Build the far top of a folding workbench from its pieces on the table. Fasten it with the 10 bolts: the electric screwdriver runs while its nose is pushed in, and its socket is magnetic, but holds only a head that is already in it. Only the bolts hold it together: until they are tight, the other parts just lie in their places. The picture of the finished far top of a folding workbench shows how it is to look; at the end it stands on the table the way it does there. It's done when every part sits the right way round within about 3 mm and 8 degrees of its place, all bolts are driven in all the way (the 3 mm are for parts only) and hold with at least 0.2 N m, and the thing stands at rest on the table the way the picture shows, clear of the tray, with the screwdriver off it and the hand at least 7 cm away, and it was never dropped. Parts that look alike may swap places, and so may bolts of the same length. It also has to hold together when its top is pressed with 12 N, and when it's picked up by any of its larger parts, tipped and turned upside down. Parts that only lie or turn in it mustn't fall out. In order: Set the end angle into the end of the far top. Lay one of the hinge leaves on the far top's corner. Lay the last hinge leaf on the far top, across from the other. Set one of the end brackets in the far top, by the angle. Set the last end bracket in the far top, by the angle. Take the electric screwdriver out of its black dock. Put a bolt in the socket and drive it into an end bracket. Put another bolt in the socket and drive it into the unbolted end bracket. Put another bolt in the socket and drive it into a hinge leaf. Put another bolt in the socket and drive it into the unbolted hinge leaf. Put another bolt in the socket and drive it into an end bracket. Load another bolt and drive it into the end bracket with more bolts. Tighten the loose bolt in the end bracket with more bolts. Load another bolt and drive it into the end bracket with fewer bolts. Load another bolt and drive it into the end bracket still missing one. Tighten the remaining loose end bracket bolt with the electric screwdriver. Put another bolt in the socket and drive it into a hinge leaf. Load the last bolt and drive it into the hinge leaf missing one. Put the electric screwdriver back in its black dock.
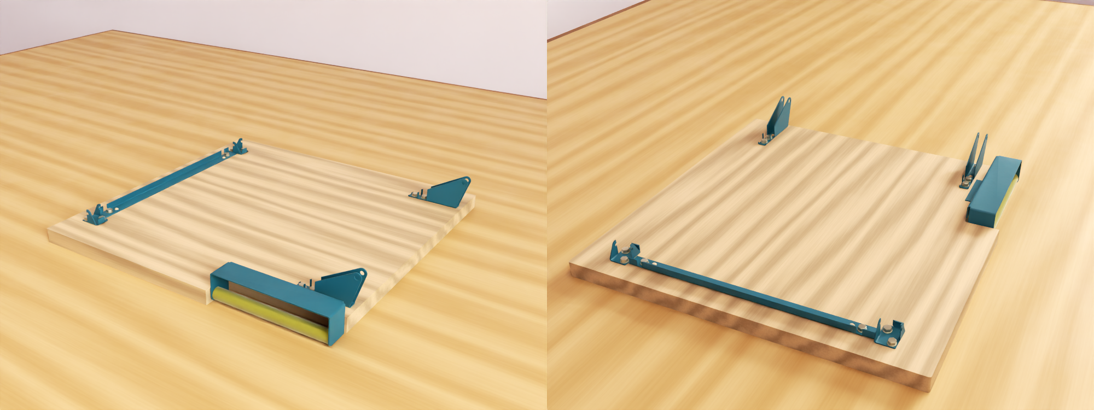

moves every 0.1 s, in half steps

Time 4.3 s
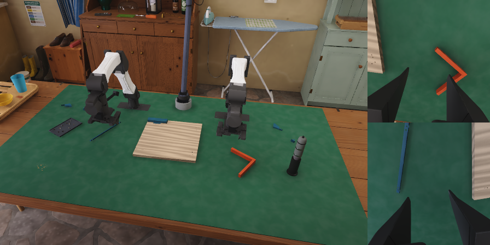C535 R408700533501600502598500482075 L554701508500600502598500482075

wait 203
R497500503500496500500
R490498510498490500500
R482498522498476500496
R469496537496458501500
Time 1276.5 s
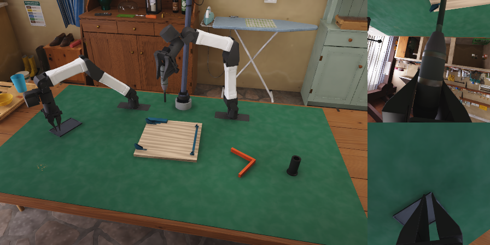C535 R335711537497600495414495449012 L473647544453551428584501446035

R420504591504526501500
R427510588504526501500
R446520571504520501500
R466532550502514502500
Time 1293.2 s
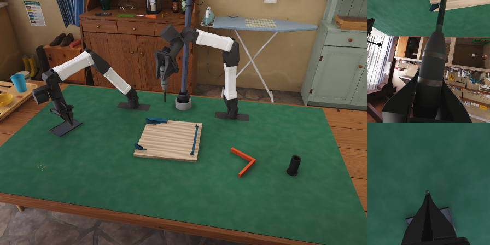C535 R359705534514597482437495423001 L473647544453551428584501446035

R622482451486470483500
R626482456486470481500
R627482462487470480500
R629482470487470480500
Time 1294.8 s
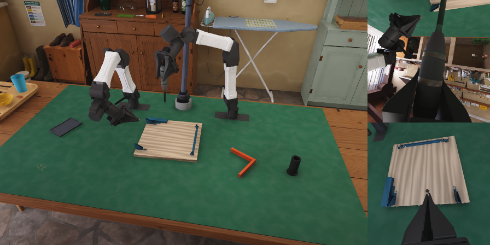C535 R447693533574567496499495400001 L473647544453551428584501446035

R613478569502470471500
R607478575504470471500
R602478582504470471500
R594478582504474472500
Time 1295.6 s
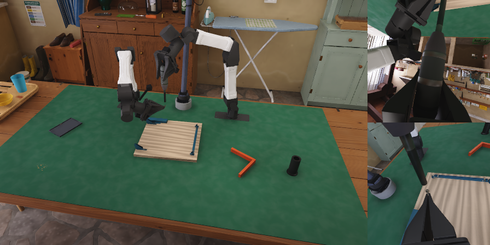C535 R476688554587546520523498403001 L473647544453551428584501446035

hold
hold
R503498503
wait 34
L497468495
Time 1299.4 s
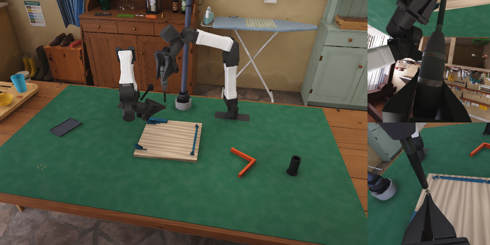C535 R477688555587546520524498403001 L473647544453551428584501446035

R500498500500500500500 L497476497493498516500
L497482497
L497482497
L497474495
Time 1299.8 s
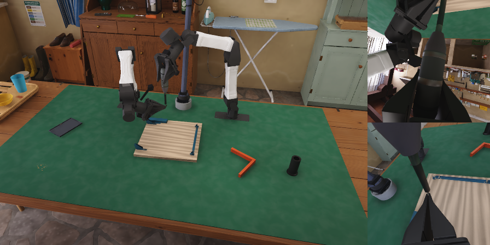C535 R477688555587546520524498403001 L473651544453551428584501446035

L494470493
R502492498499500496500 L495472495495498515500
R502486498499502494500 L496478499496498511500
R506482499500500492500 L498478500496500509500
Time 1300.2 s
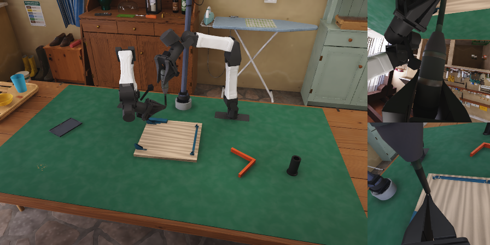C535 R477688554587545520524498403001 L473652544453552428584500446035

R506480499 L504482499
R503480497500502492500 L504482499
R503480497 L504484501497498507500
L504486501
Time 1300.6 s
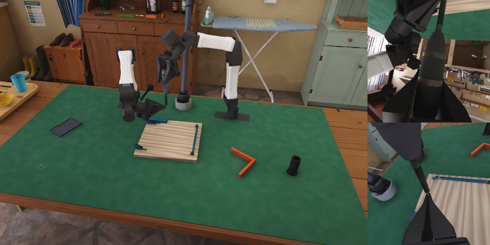C535 R477687554587545520524498403001 L474652545453551428584501446035

R502482500500502490500
R502482498504502479500 L501488496
R504482499508502463500 L498492492499500504500
R506482501512502452500 L491492498499518504500
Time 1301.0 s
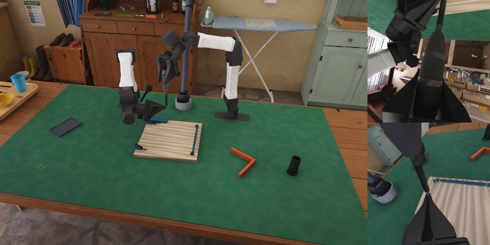C535 R477688555591536522524499403001 L475652544452551429583501445035

R507480503514502450500 L484492503499540504500
R506478499510504461500 L481490508499556506500
L481486508497562507500
L484484510498564509500
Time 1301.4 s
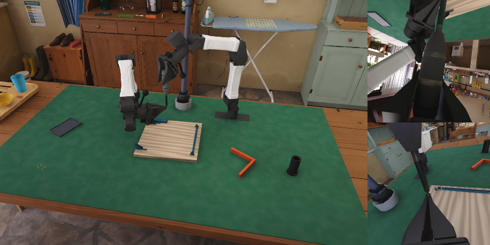C535 R478688555595522523524499403001 L472653546433553448562502421035

R501476496 L484484512498564509500
L485486514499564506500
L485486514499564506500
L488484513497564507500
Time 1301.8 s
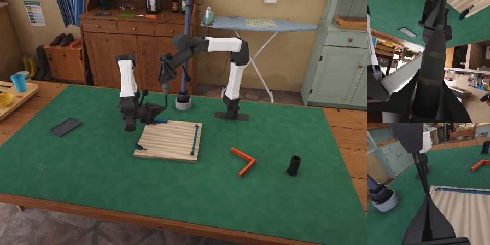C535 R478688555595521523524498403001 L471654549418554479527504404035

L491484514497564507500
L493484514497564507500
L495484513498562509500
L497484507498544509500
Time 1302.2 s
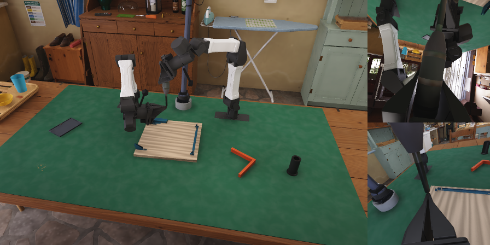C535 R478688555595521523524498403001 L471654552416553511491506401035

L496484499
R502484498505504493500 L494478493496510509500
R502490500503502495500 L492470492492504512500
R502494502501500496500 L492464490491502514500
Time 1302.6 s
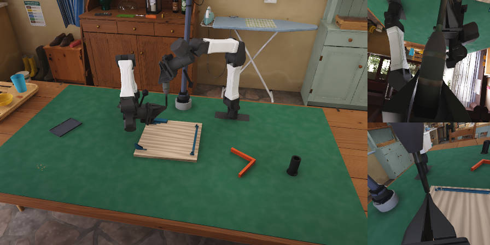C535 R478688555595521523524499403001 L471654553416552516485506401035

R500498502502500498500 L490460490
L490460490
hold
hold
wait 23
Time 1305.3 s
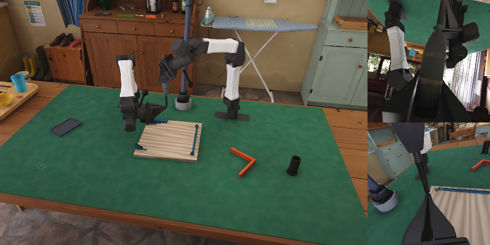C535 R478688555595521523524499403001 L471654553417552517485507401035

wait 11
R502498500502500498514 L492460492
R502500500500500500511 L491460496491502516500
L491462498493502516500
R500500500 L491462498
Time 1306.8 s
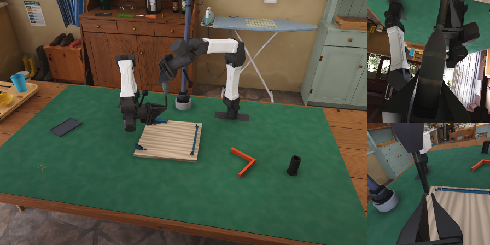C535 R478688555595521523524499403012 L471653553416552517485507401035

R498500500
R494502499
R485504495500500502500
R471506490
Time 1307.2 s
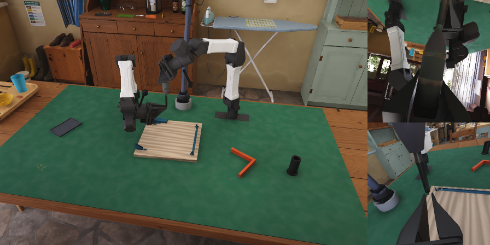C535 R477688555595521523524499403012 L471654553417552517485508401035

R461504488
R461502488
R463504492498500502500 L489464498
R466514495498502509500 L480472500491498516500
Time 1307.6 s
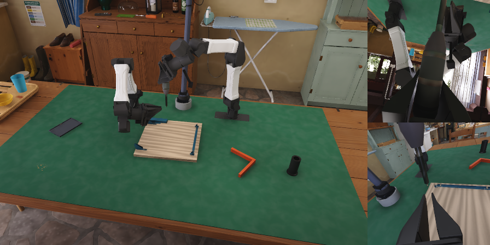C535 R470689553595522523523499403012 L470654553417552517484508402035

R459530499496504517500 L467482499490490519500
R440552499492506528500 L449502499486478521500
R420570499488508539500 L433518502487468525500
R405582496488510546500 L426530510490460531500
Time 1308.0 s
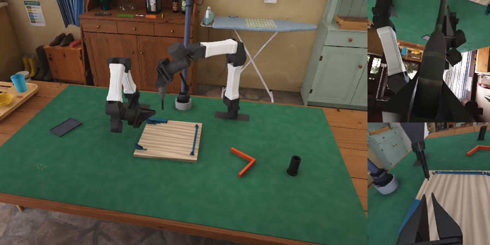C535 R461697553591537519521498402012 L465661553414551505496504400035

R400584493488514550500 L430532517494458536500
R398584494491516551500 L444526525496460540500
R401576495494518548500 L457516526498466539500
R419560495496516538500 L468504523499478535500
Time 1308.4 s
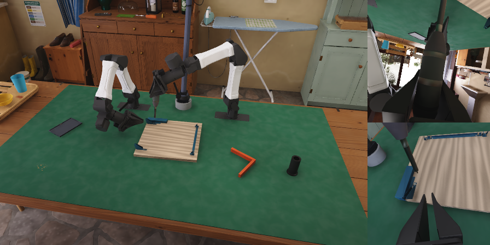C535 R444711552578562509513498401012 L457676557411543484521506402035

R440542497498512527500 L473494516498488529500
R467524499499508515500 L476482513
L477474509
L477468505
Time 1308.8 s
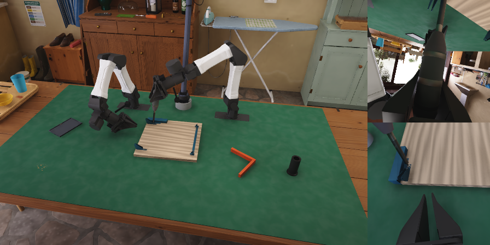C535 R436716552571571504508498400012 L455684560411540479526508404035

L478464503
hold
hold
hold
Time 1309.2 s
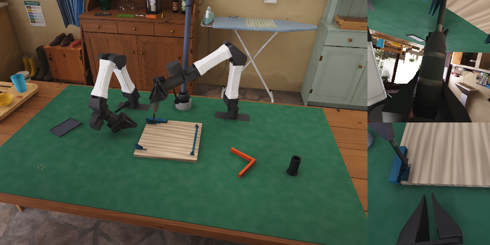C535 R436716552571571504508498400012 L455686561411540480525508404035

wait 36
L476450495
L478456495496502519500
L481464496496502517500
L484468500495502515500
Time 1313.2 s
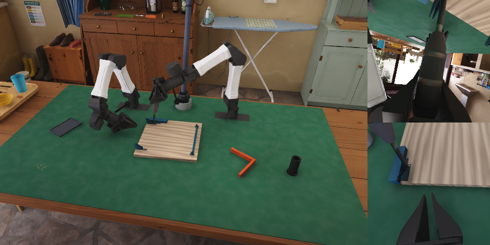C535 R436716552571571504508498400012 L455688561411541480525508403035

L487464499495500515500
L493464497497500513500
L497472497498500511500
L500478502498500509500
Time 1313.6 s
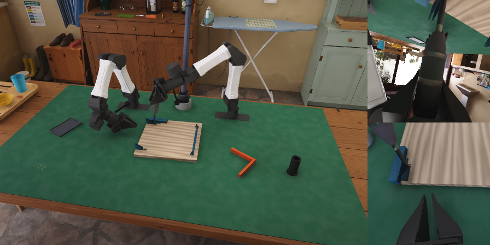C535 R436716552571571504508498400012 L456688561411541480525508403035

L503482503497500507500
L504488501499500504500
L504490499
L502492502
